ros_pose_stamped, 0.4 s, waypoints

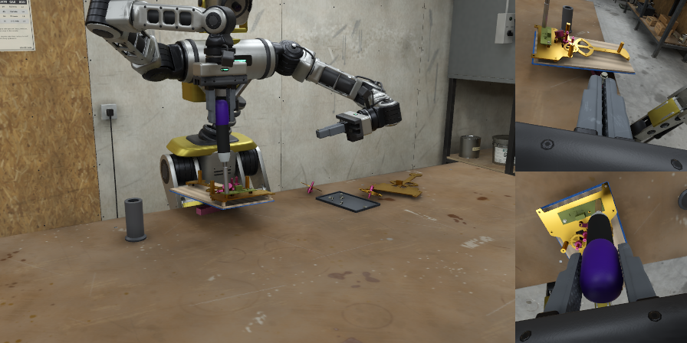R 478 -211 264, 0 0 -100, 0 -100 0, 34. L 407 114 185, -17 -96 -21, -98 17 0, 2. Base. Camera 1568 -702 450, -85 46 -25, 47 88 -1
right_pose: {position: {x: 0.4779, y: -0.2110, z: 0.2645}, orientation: {x: 1.000, y: 0.001, z: 0.000, w: 0.001}}
right_gripper: {position: 0.0343}
left_pose: {position: {x: 0.4075, y: 0.1141, z: 0.1849}, orientation: {x: 0.501, y: -0.595, z: 0.403, w: 0.482}}
left_gripper: {position: 0.0020}
base: {forward: 0.0000, left: 0.0000, turn_left: 0.000}

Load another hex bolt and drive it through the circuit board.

right_pose: {position: {x: 0.4771, y: -0.2105, z: 0.2676}, orientation: {x: 1.000, y: 0.001, z: -0.004, w: -0.001}}
right_gripper: {position: 0.0239}
left_pose: {position: {x: 0.4070, y: 0.1143, z: 0.1851}, orientation: {x: 0.501, y: -0.595, z: 0.403, w: 0.482}}
left_gripper: {position: 0.0035}
base: {forward: 0.0001, left: -0.0002, turn_left: 0.000}
